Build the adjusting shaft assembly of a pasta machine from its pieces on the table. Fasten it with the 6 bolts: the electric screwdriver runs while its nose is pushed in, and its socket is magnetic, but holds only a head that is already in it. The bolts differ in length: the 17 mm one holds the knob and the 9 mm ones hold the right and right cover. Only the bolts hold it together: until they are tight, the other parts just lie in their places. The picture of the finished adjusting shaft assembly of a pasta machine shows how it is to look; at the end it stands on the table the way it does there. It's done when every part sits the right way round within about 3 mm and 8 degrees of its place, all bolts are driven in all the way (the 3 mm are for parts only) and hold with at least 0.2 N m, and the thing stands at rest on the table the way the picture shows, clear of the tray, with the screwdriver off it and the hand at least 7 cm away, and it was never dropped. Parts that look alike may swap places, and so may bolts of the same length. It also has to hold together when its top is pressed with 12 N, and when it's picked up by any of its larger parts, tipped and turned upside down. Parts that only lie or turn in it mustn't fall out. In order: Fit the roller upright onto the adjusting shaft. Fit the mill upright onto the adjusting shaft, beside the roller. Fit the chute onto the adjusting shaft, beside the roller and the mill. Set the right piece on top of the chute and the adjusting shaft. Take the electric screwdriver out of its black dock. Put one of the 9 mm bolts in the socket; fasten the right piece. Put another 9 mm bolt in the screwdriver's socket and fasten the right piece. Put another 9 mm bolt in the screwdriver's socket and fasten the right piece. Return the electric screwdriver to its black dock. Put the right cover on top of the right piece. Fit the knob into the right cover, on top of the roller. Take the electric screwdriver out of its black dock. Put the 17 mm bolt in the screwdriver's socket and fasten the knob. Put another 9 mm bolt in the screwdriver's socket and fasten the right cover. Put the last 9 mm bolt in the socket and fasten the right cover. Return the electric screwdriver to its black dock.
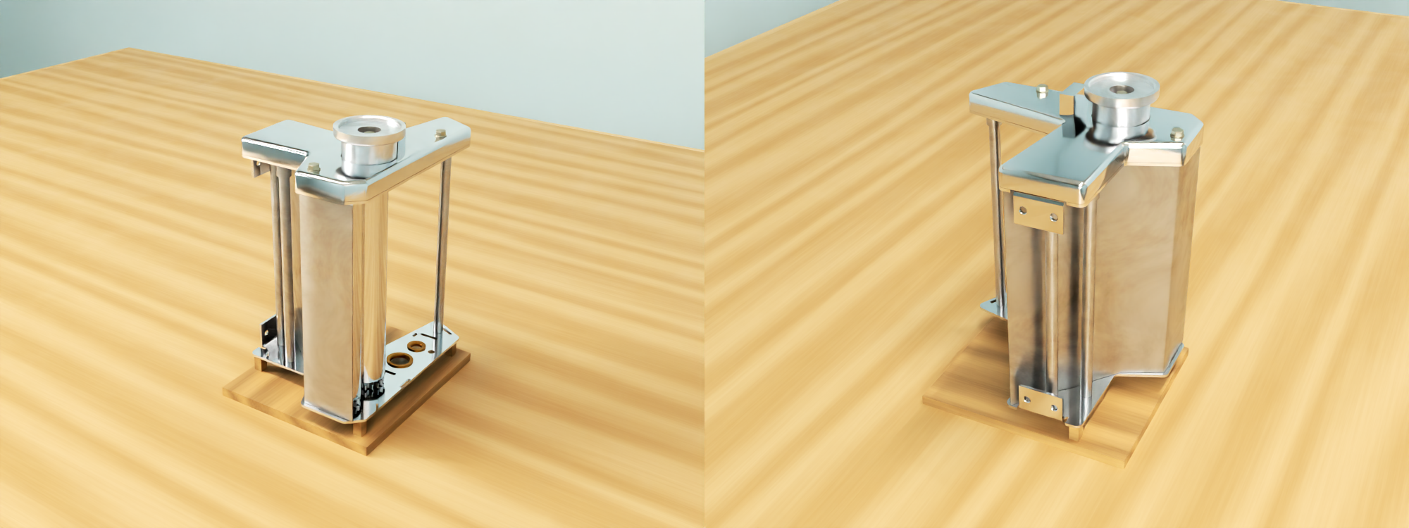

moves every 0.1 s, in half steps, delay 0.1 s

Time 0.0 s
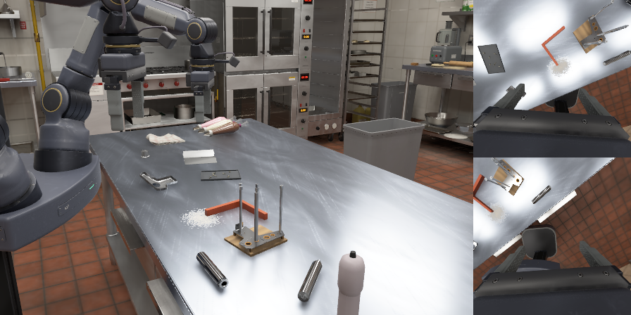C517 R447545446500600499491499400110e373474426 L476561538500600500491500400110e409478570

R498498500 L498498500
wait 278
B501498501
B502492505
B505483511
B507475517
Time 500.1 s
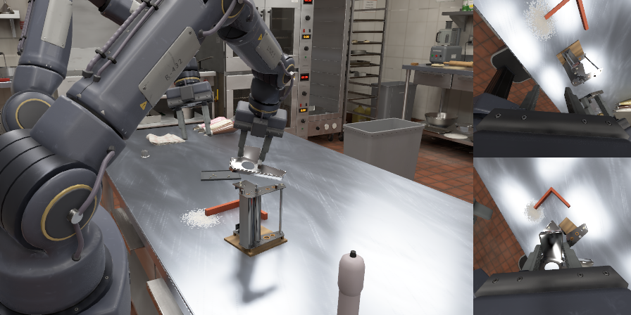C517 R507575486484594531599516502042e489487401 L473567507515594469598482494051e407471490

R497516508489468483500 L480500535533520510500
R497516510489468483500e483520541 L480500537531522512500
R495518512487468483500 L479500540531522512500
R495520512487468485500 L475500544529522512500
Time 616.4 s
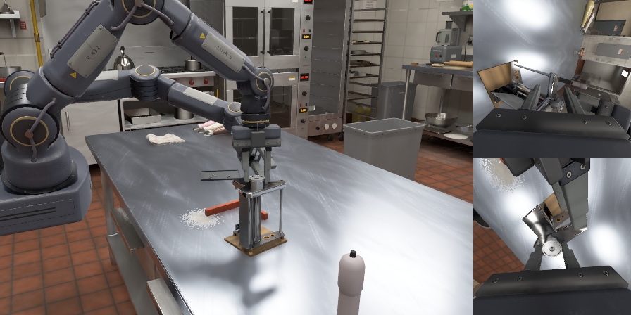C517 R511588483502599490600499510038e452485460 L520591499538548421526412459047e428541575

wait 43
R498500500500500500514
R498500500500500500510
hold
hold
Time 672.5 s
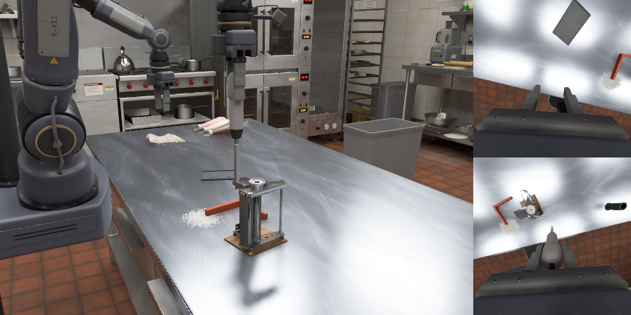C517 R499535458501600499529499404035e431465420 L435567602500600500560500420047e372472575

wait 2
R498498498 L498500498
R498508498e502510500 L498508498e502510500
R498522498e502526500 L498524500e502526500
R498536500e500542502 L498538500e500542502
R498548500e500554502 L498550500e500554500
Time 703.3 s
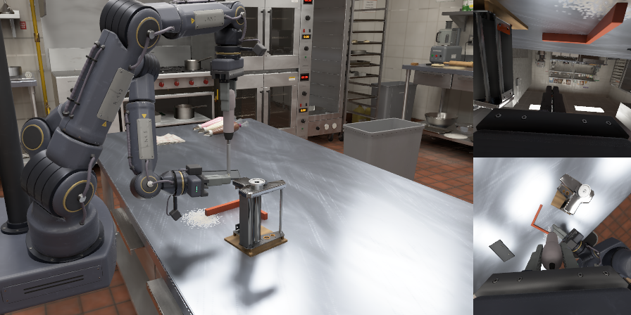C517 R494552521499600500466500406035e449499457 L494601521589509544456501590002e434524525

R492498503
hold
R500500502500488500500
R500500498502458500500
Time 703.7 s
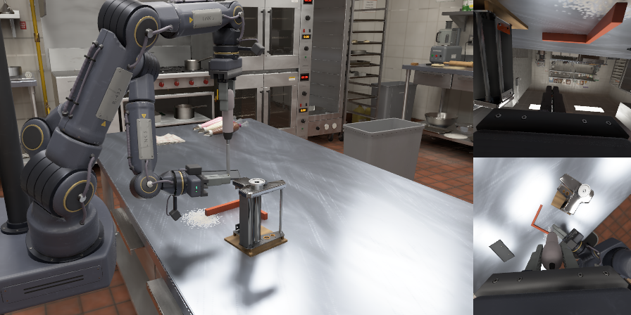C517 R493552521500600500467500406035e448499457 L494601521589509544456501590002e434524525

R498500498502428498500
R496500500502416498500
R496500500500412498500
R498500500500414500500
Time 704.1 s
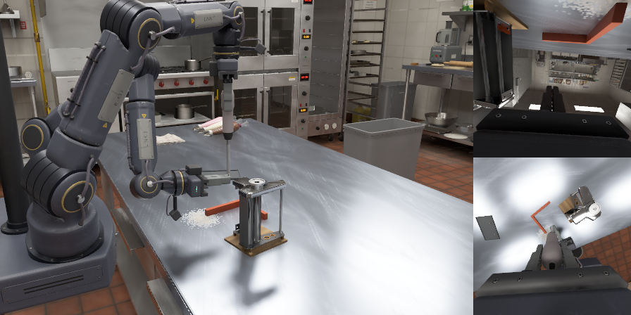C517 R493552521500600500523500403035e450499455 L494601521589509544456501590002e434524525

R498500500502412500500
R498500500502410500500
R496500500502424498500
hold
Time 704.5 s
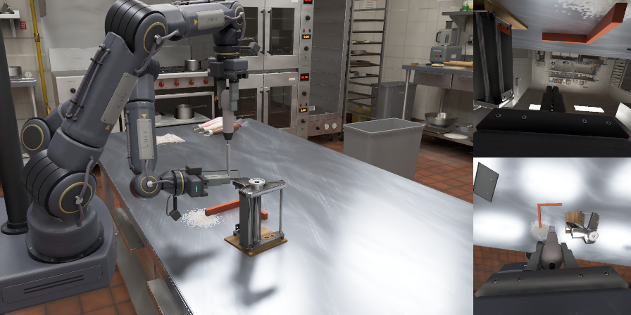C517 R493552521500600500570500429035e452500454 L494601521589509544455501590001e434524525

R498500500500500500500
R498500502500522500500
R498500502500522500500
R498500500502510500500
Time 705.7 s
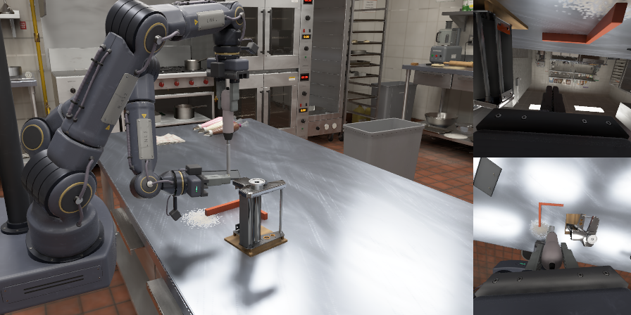C517 R493552521500600500571500430035e452500454 L494601521589509544456501590001e434524525

R498496498500532500500
R498498498500564500500
R496498498500584500500
R496498500500588500500
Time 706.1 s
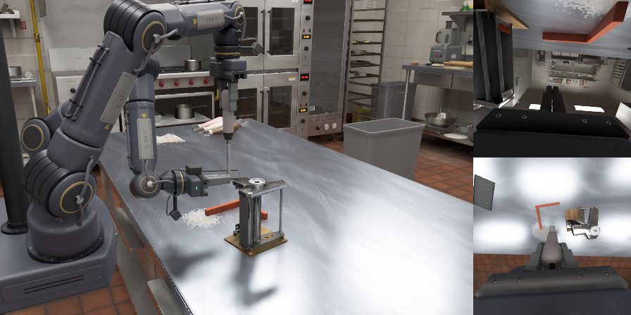C517 R493552520500600500540500408035e451500455 L494600521589509544456501590002e434524525

R496496500500588500500
R496498498500588500500
R496498498500588500500
R496496498498584500500
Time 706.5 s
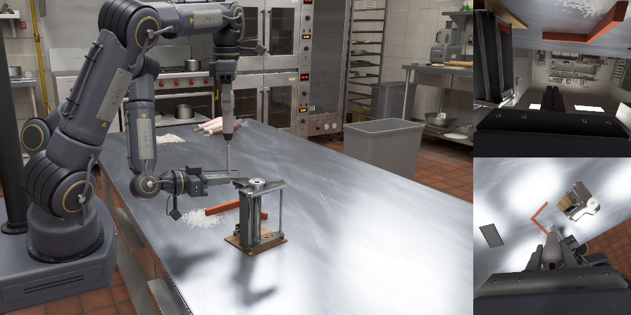C517 R493552520500600501487501401035e448499456 L494601521589509544456501590001e434524525

R498496500498550500500
R498496500498510500500
R498496498498482500500
R498496498500474500500
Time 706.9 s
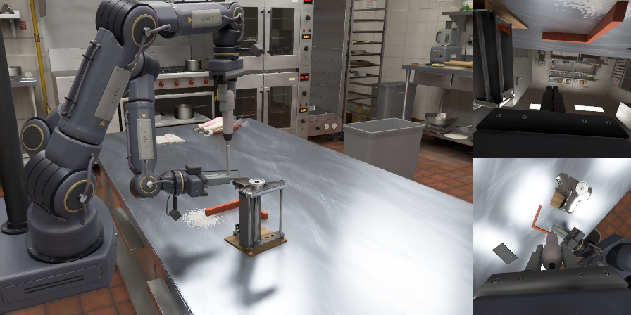C517 R493552520500600500461500408035e447498457 L494601521589509544456501590001e434524525

R498498498500486500500
R498498500498502498500
R498498500498508498500
hold
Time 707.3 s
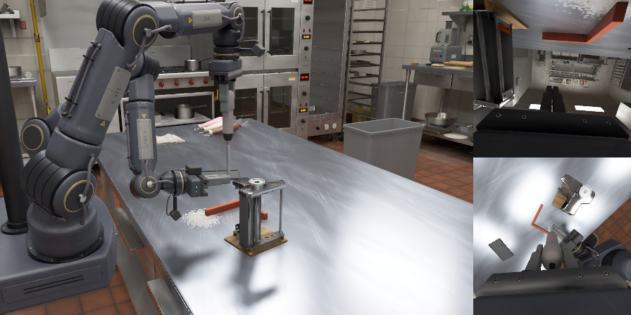C517 R493552520500600500467500405035e447498456 L494601521589509544456501590002e434524525

R500496498
hold
hold
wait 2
L496500500500500500514
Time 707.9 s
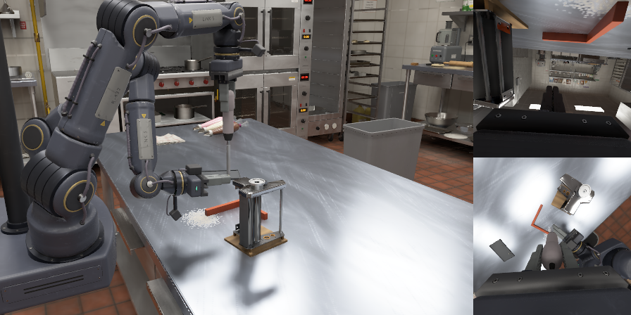C517 R493552520500600500467500406035e447498456 L494601521589509544456501590001e434524525

L498500500500500500509
R498496500
hold
hold
hold
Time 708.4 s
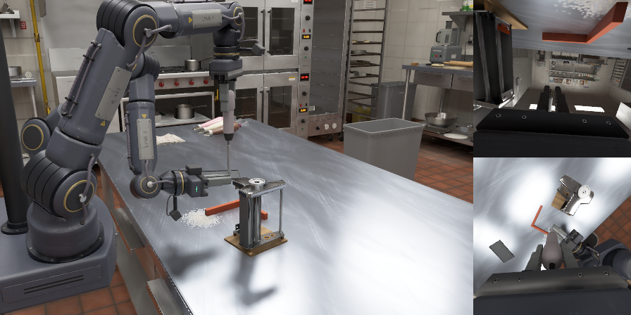C517 R494552520501600500466500406035e447498457 L494601521589509544456501590010e434524525

R496494500 L496496498
R498472498 L482494495498500500500
R500448496 L466492494494500500500
R505428486 L458488509484498503500
R510426473 L460484529476496504500
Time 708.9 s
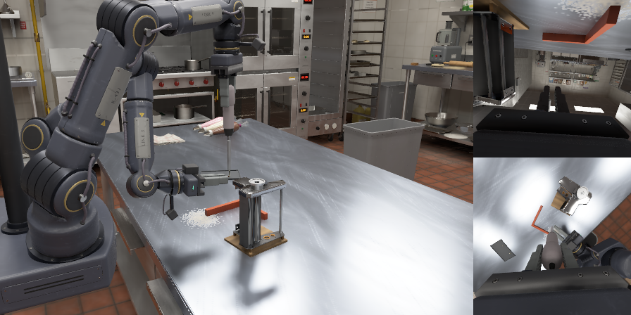C517 R494547520501600500467500406035e447498457 L491600520589510544456502590010e433522525

R519436455 L463480545470496504500
R528454438 L465480548466494504500e455456581
R537472419 L467480550462492507500
R544484407 L469480548462492507500
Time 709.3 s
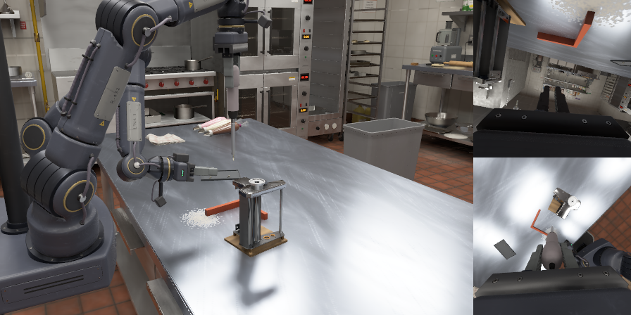C517 R498535512501600500466500406035e447498455 L483597528588521543453518586010e426514537

R546492403500500500500 L469482546464490506500
R544498405 L469482544464488506500
R537506421 L473484542464488506500
R526514440 L475484542464488506500
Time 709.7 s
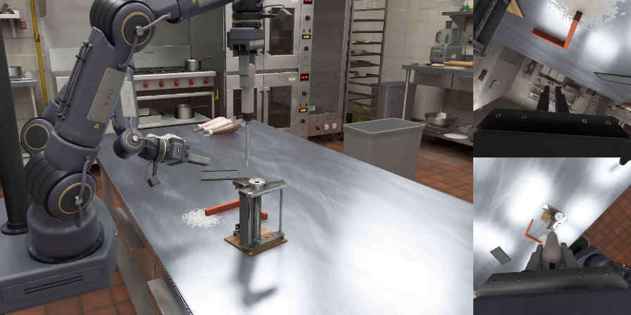C517 R507534492500600500467500406035e448497445 L477593537583537541446537575010e412505552

R516524463 L473486542466486506500
R507528482 L473486540466484506500
R500518494 L474486538466484508500
R498504498 L474486538466484508500
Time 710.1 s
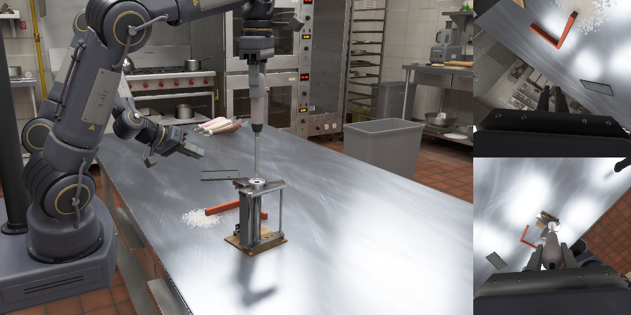C517 R511539483500600500467500406035e447497441 L472590546577551539437551559010e395499561

L472484538466482508500
L474486536468480508500
L474486538469480510500
L474486538471480510500
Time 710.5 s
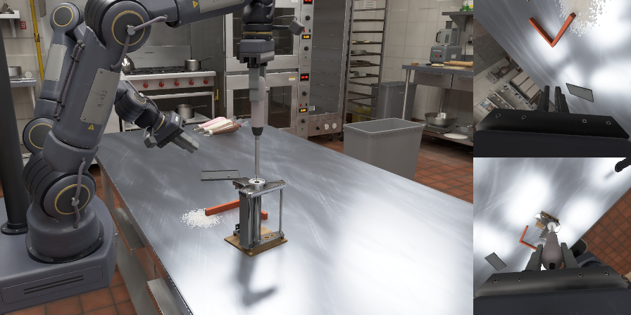C517 R511540483500600500467500406035e447497440 L467588554569564534428558537010e379496563

L474484536470478508500
L476486534471476510500
L474486534473476510500
L474486536475476512500
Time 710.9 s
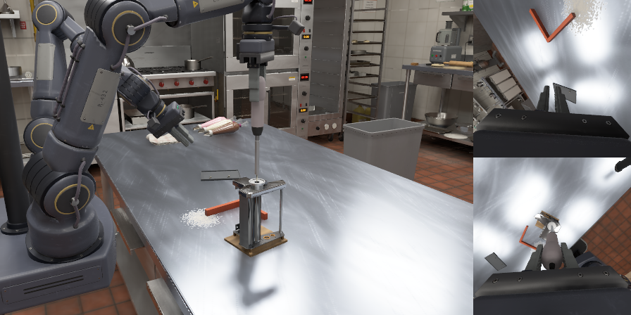C517 R511539483500600500467500406035e447497440 L463585561559575529420558512010e367495563

L472486536473474512500
L472486536473474512500
L472484536475474512500
L472484536477474514500
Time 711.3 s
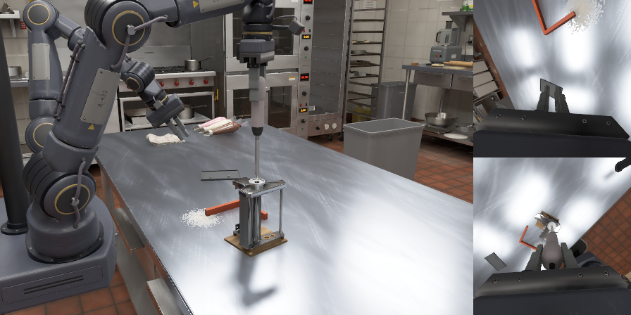C517 R511540483500600500467500406035e447497440 L458582569548584524415552487010e361494562

L472484534479472513500
L472484534479472513500
L470482538479472513500
L471482540481472515500
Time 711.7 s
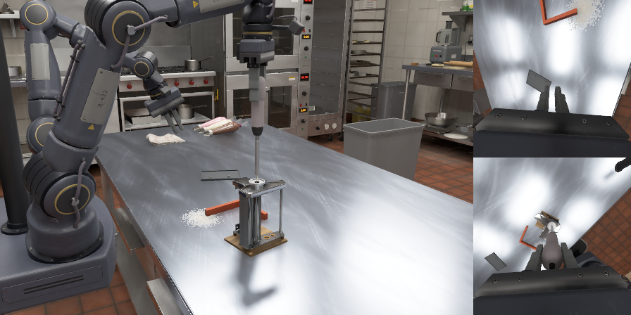C517 R511540483500600500467500406035e447497440 L452579576536592518416540463010e359495561

L471482540481470515500
L469482540483470515500
L467480544483470517500
L467478544485470517500
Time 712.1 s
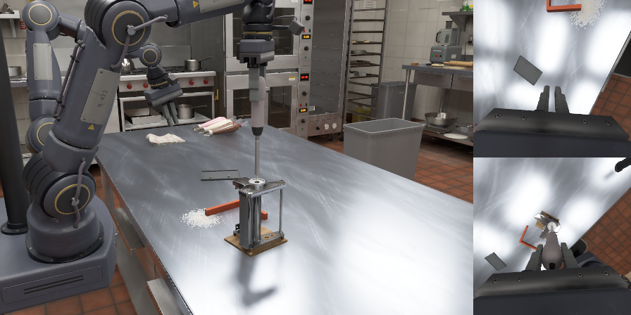C517 R511540483500600500467500406035e447497440 L447576585523597511423525442010e360495562

L465476548485468519500
L463474551487468519500
L464472555489470519500
L465474552491474517500
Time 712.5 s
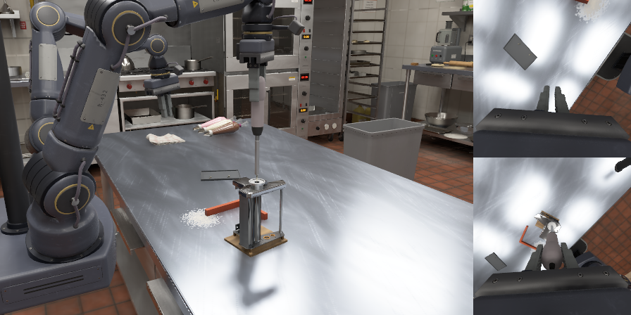C517 R511540483500600500467500406035e447497440 L439570596507600503437506422010e364496566

L476484536495484510500
L489494513
hold
hold
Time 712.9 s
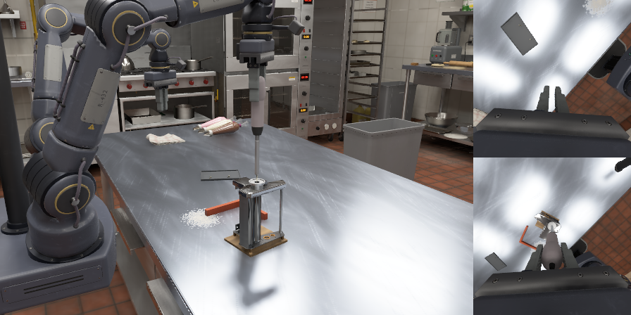C517 R511540483500600500467500406035e447497440 L435568603500600500445500417010e366497567

hold
hold
hold
hold
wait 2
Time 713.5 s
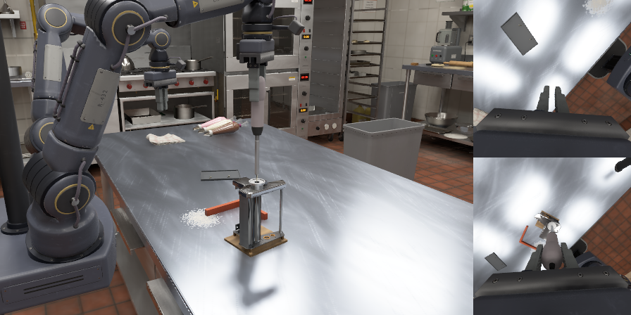C517 R511539483500600500467500406035e447497440 L435567602500600500445500417010e366497567

hold
hold
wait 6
R498498500
R498502500
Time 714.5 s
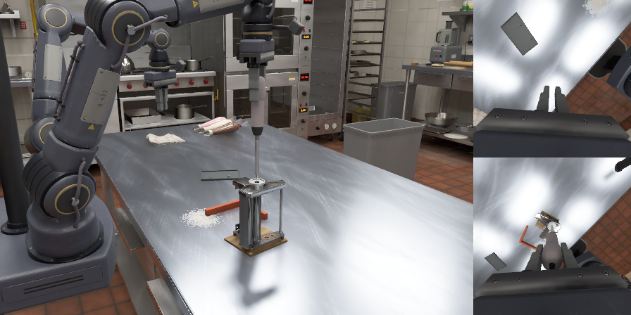C517 R511539483500600500467500406035e447497440 L435567602500600500445500417010e366497567

R498504500
hold
R500500498
hold
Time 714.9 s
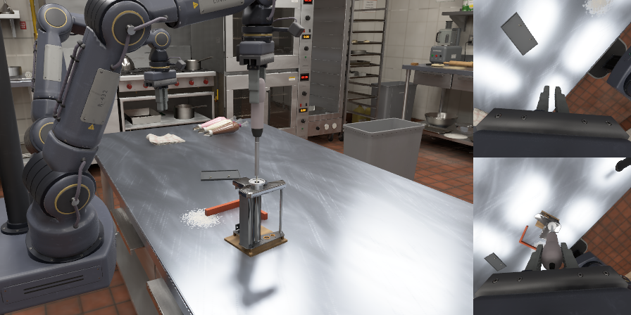C517 R511540484500600500467500406035e447497440 L435567602500600500445500417010e366497567

hold
hold
hold
hold
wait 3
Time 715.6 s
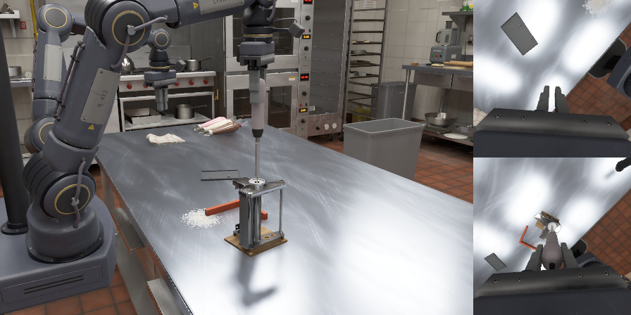C517 R511541483500600500467500406035e447497440 L435567602500600500445500417010e366497567

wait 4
R498498498
R496500498
hold
R498498500
R500498500
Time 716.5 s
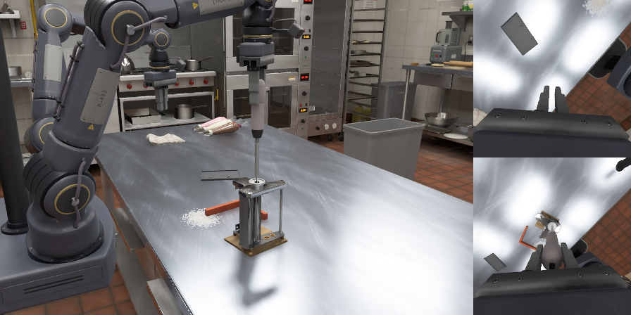C517 R511541483501600500467500406035e447497440 L435567602500600500445500417010e366497567

R500500500
R498500500
R494500498
R494500496
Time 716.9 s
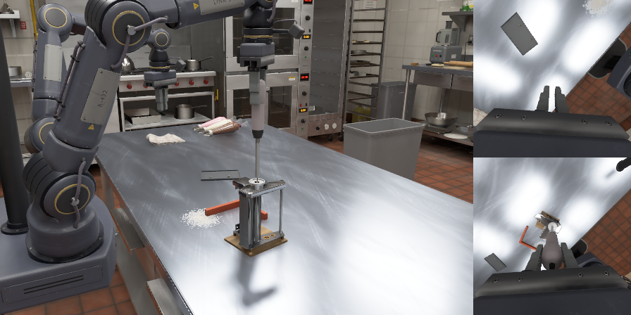C517 R511541484501600500466500406035e447497440 L435567602500600500445500417010e366497567

R498500494
R502500496500500502500
hold
R500500502
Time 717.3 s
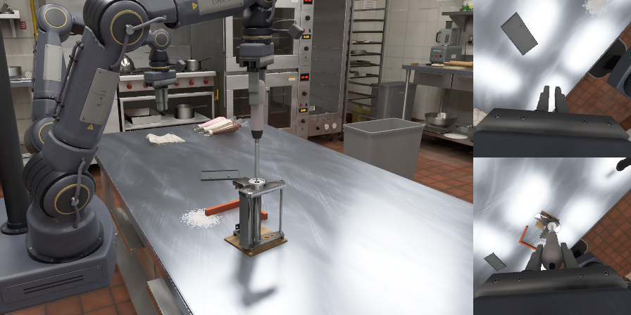C517 R511542483500600500467500406035e447497440 L435567602500600500445500417010e366497567

R498500502
R496500500
R494500498
R496498494
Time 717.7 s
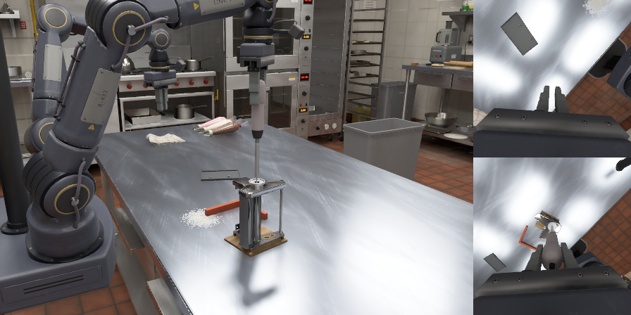C517 R511542484500600500466500406035e447497440 L435567602500600500445500417010e366497567

R500500494
R502500498
R502500502
R498500502
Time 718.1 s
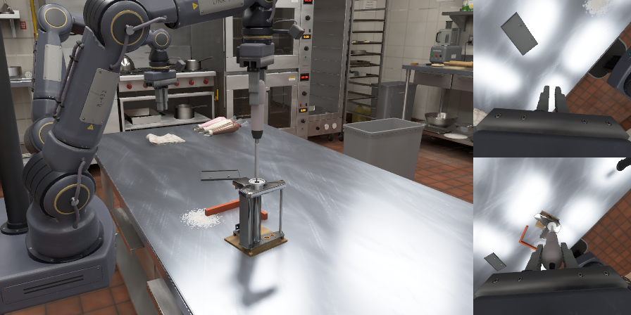C517 R511542483500600500467500406035e447497440 L435567602500600500445500417010e366497567

R496500502
R494498498
R496498494
R500500494
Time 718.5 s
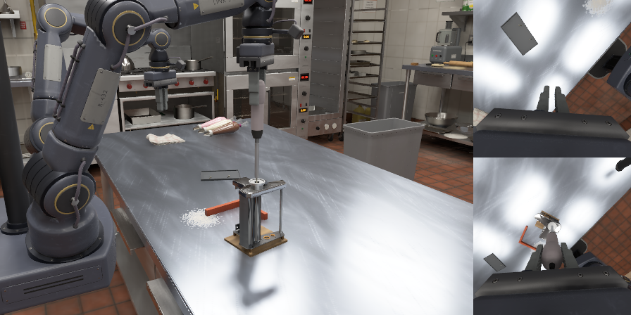C517 R511542484500600499466500406035e447497440 L435567602500600500445500417010e366497567

R502500496
R502500502
R500500504
R496500502
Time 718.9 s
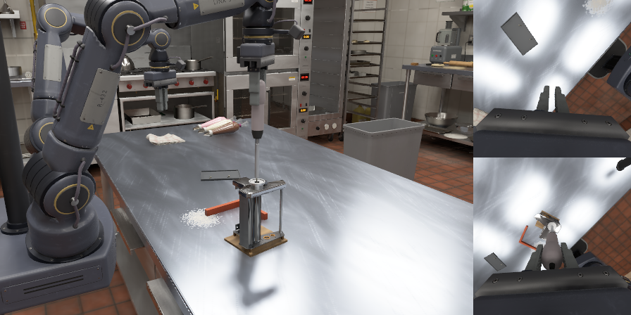C517 R511542483500600500467500406035e447497440 L435567602500600500445500417010e366497567

R494498498
R494498494
R498498494
R500500496
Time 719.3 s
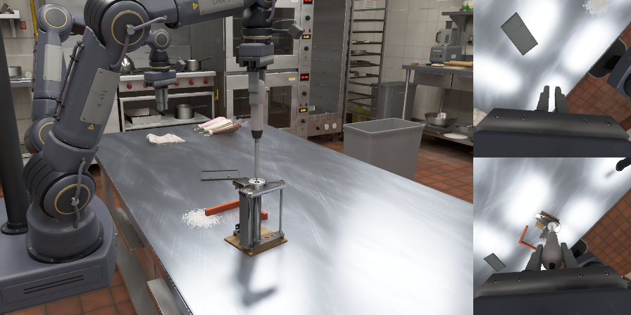C517 R511542484501600500466500406035e447497440 L435567602500600500445500417010e366497567

R500500500
hold
hold
hold
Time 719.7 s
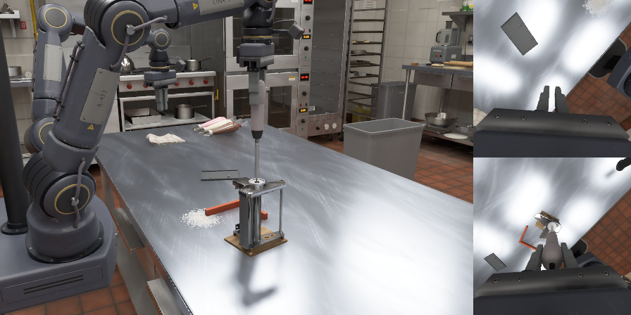C517 R511542484500600500467500406035e447497440 L435567602500600500445500417010e366497567

hold
hold
R498496498
R498492498
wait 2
